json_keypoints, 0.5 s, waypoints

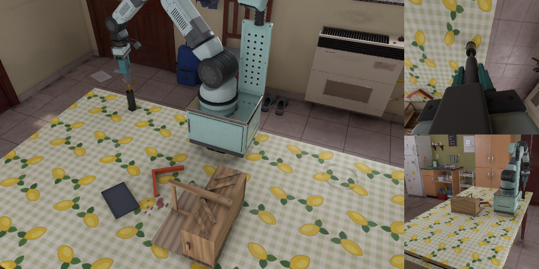R -85 -542 990, 0 0 -100, -97 -26 0, 32. Camera 1009 379 1735, -69 -33 -64, -42 91 -2
{"arm": {"points": [-84.5, -542.1, 1109.5, -59.4, -534.8, 989.5, -109.6, -548.2, 989.5]}}

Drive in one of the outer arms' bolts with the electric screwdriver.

{"arm": {"points": [-33.9, -542.6, 1168.3, -15.6, -537.1, 1048.3, -52.3, -547.0, 1048.3]}}
